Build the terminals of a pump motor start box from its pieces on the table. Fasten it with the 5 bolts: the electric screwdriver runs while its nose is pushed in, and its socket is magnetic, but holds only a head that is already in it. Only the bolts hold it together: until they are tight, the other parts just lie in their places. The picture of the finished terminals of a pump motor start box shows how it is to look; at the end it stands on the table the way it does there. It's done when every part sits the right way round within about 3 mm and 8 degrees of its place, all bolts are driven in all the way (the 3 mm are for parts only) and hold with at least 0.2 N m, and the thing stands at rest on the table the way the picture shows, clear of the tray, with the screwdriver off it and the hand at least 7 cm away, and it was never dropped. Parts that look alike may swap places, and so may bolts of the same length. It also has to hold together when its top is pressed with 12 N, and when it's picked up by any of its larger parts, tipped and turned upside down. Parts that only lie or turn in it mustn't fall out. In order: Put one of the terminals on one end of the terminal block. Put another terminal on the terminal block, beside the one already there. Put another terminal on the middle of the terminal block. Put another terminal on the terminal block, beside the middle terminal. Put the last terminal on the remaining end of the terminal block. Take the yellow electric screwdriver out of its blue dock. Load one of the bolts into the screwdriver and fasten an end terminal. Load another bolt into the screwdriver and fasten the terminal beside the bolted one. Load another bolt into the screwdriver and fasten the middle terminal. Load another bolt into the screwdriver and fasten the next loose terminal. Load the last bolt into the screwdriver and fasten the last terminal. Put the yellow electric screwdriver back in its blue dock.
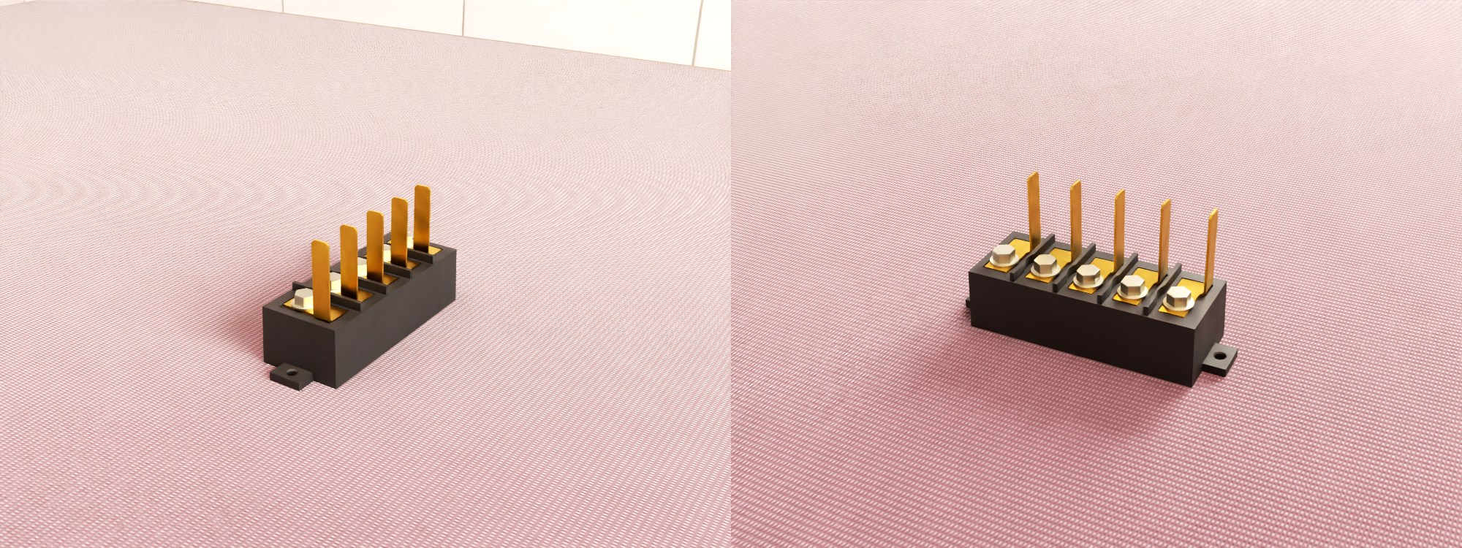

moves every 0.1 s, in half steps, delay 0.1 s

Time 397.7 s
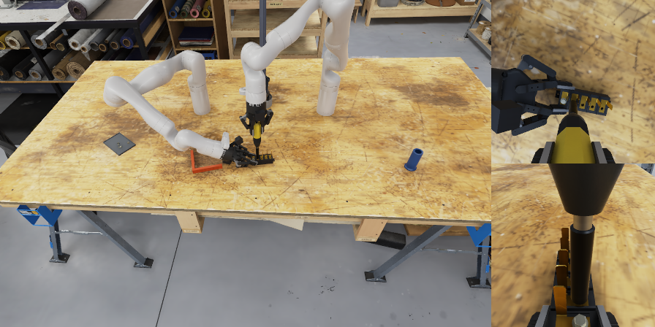C548 R494739477588547509510500400036e364658497 L499698475498600499596503528031e566590505

hold
hold
hold
L502512502
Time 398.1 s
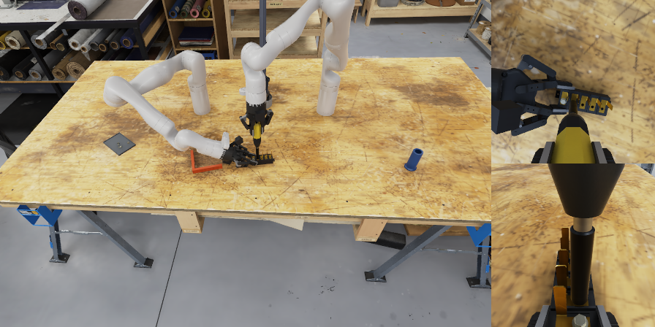C548 R494739477588547509510500400036e364658497 L499698475498600499596503528031e566590505

hold
hold
L502512502
hold
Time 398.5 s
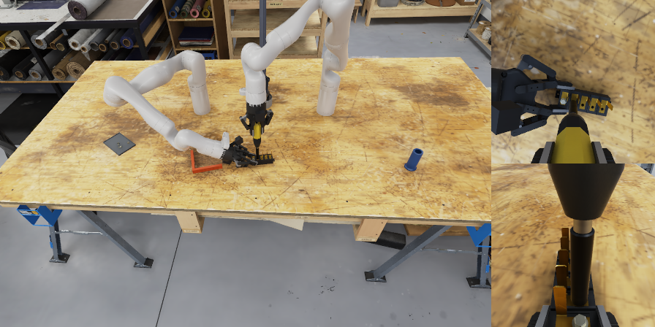C548 R494739477588547509510500400036e364658497 L499698475498600499596503528031e566590505

hold
L502512500
hold
L502512502
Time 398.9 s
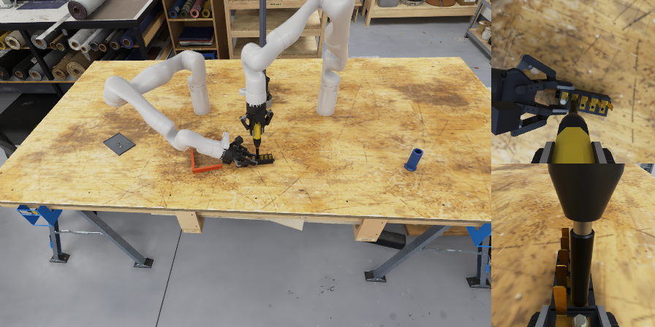C548 R494739477588547509509501400036e365657497 L499698475498600499596503528031e566590505

L502512502
hold
hold
L500512502500502498500
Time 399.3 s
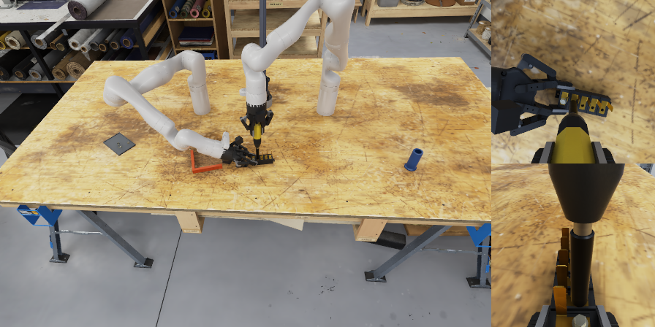C548 R494739477588548508509501400036e364657497 L499699475497600499596503528031e566590505

R500504500500500500500
hold
hold
hold
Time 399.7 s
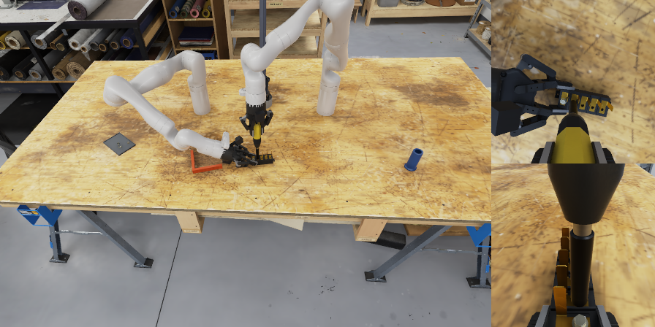C548 R494739477587548508509500400036e364657497 L499699475498600499596502528031e566590505

hold
hold
hold
hold
